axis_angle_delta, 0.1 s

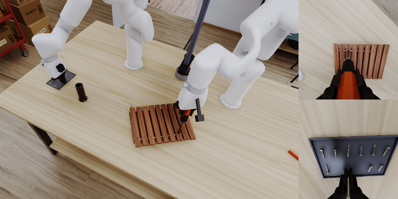R 418 -614 30, -2 17 -99, -100 7 3, 2. L 439 121 230, 0 1 -100, 59 -81 0, 31. Camera 958 134 887, -59 -21 -78, -42 90 8

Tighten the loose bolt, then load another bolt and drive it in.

right position: -0.2 0.1 -0.3; rotation: 0.46 0.85 -0.25 0.3; gripper: 0.0
left position: -0.3 0.0 0.8; rotation: 0.27 0.92 -0.29 0.3; gripper: 0.0
